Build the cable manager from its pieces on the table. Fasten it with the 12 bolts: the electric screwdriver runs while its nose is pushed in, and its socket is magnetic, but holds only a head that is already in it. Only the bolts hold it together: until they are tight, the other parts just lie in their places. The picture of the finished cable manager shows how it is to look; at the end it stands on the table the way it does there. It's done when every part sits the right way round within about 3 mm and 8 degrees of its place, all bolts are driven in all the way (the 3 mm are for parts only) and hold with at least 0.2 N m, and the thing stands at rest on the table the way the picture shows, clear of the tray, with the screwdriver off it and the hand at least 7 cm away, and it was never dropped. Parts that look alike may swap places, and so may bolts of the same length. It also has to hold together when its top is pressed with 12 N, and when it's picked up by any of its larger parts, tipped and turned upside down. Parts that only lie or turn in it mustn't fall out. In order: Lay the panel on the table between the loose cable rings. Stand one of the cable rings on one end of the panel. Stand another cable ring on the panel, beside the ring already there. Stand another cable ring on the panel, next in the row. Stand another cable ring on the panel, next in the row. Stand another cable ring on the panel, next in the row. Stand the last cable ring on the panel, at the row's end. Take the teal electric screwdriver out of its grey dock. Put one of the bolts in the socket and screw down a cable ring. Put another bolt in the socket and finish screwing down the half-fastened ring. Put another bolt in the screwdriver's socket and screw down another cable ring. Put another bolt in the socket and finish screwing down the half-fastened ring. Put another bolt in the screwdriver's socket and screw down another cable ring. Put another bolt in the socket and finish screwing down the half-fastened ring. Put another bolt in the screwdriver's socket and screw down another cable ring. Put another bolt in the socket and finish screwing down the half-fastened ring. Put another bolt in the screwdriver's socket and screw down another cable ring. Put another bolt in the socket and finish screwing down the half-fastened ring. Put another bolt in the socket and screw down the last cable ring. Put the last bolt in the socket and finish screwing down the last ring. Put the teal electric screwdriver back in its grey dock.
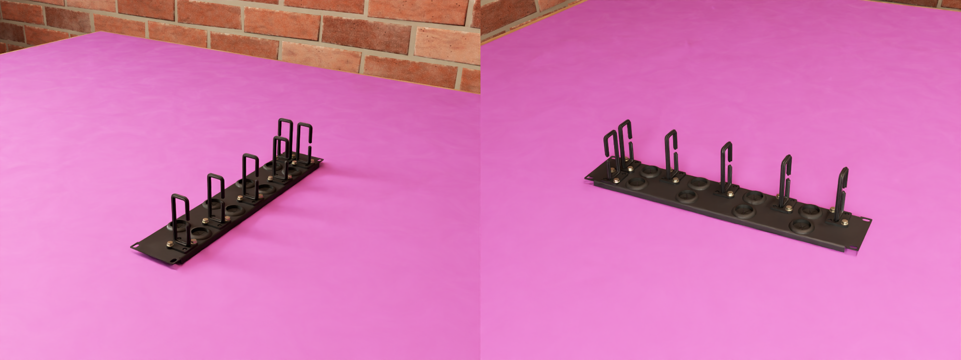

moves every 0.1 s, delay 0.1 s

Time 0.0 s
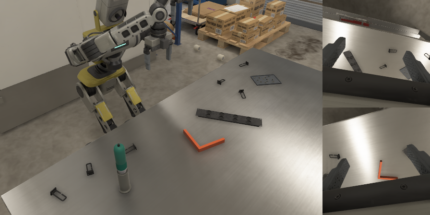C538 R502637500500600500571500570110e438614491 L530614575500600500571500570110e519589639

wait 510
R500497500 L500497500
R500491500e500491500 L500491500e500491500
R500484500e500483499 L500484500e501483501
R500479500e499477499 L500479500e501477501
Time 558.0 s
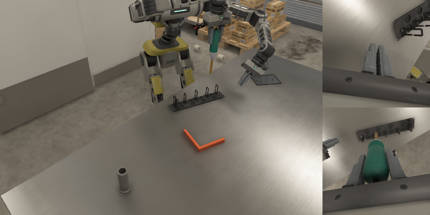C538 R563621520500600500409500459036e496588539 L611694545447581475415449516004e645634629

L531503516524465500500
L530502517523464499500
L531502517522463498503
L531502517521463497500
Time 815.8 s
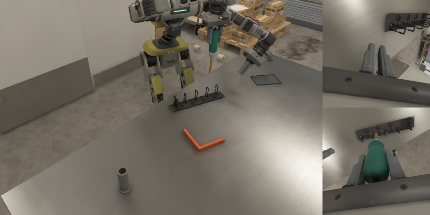C538 R562622521500600500409500460036e495589538 L610682554442577473424437483008e641651641

L538508517522471493500
L538508517520470492503
L539508517519469492500
L541508518517468492503
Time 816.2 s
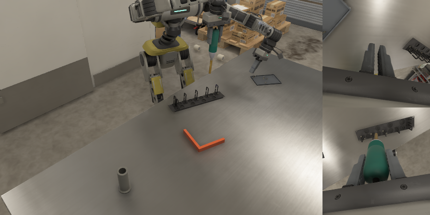C538 R562622521500600500409500460036e495589538 L630685563462591482441462429009e644645644

L541509518515468490500
L539512518514468489500
L536516518512468489500
L535518516510469489500
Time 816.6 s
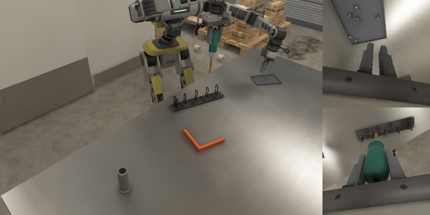C538 R562622521500600500409500460036e495589538 L647689570482598491480488403012e645641646

L529516513507474490500
L519511509504481493504
L510506506502489496500
L504502502501496498497
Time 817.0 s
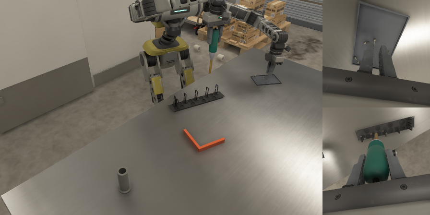C538 R562622521500600500409500460036e495589538 L660696576498600498519499402016e645641648

hold
hold
hold
hold
L500500500
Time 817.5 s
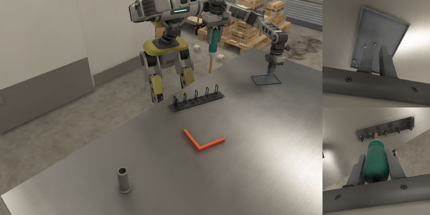C538 R562622521500600500409500460036e495589538 L661696577500600499522499402013e645641648

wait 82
L500502501
L499505501500501500497
L499510501500501500506
L500514500500501500500
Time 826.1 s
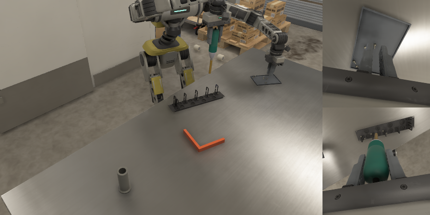C538 R562622521500600500409500460036e495589538 L661697577500600499522499402010e645642648

L500514501500501500500
L500510500
L500507500
L500505500
